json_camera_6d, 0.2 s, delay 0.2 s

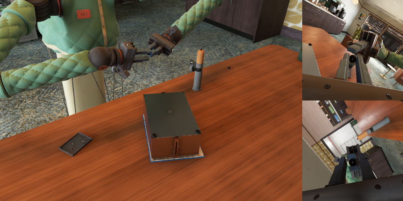R -17 -189 1147, 84 -15 52, -30 67 68, 27. L -5 -202 1163, -51 48 -71, -81 -55 20, 16. Camera 791, 0 -82 -57
{"right": {"position": [-0.017, -0.189, 1.147], "rotation": [0.448, 0.728, -0.520, -0.299, 0.670, 0.680], "gripper": 0.027}, "left": {"position": [-0.005, -0.202, 1.163], "rotation": [0.298, -0.676, -0.674, -0.808, -0.555, 0.200], "gripper": 0.016}}

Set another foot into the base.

{"right": {"position": [-0.017, -0.189, 1.147], "rotation": [0.441, 0.731, -0.521, -0.299, 0.667, 0.683], "gripper": 0.021}, "left": {"position": [-0.005, -0.202, 1.163], "rotation": [0.298, -0.676, -0.674, -0.808, -0.555, 0.199], "gripper": 0.013}}
